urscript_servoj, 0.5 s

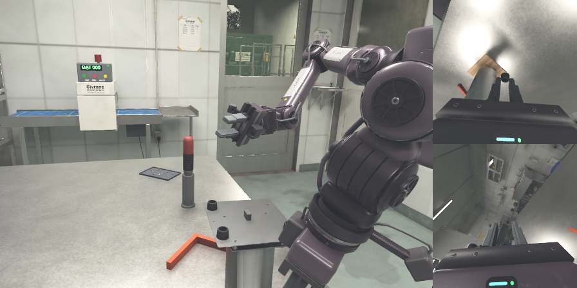R joints 26 103 -71 128 43 16 138, 474 -264 308, 79 61 7, 32 -32 -89, 30. L joints 108 43 -118 112 -52 1 -73, 495 109 153, 22 -26 -94, 77 63 1, 17. Torso joints 706. Base. Camera 681 396 447, -26 -93 -25, -96 27 3
servoj([0.4475, 1.7901, -1.2379, 2.2301, 0.7518, 0.2843, 2.4079]) # right
rq_move(185) # right
servoj([1.8841, 0.7577, -2.0526, 1.9509, -0.9106, 0.0098, -1.2808]) # left
rq_move(216) # left
set_torso([0.706])
set_base([0.000, 0.000, 0.0000])

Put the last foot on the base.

servoj([0.4455, 1.7849, -1.2398, 2.2261, 0.7529, 0.2854, 2.4050]) # right
servoj([2.0045, 0.6095, -1.9167, 1.9454, -1.0156, 0.2037, -1.2786]) # left
rq_move(255) # left
set_torso([0.708])
set_base([0.000, 0.000, -0.0003])
